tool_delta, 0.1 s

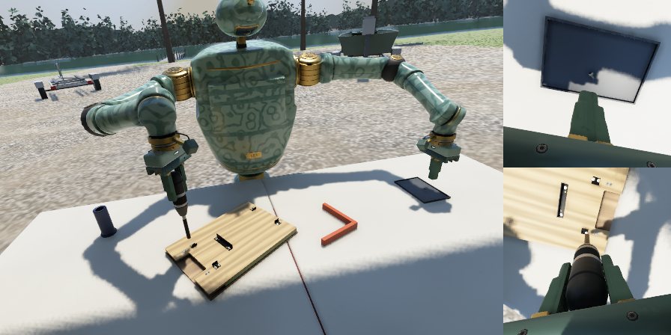R -215 334 585, 1 100 -1, -36 0 -93, 35. L 571 479 814, 0 100 0, -17 0 99, 0. Base. Camera 534, -4 44 90, 100 9 0

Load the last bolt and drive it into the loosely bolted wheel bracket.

R500500499500500500465 L502501501500498487514 B500500500
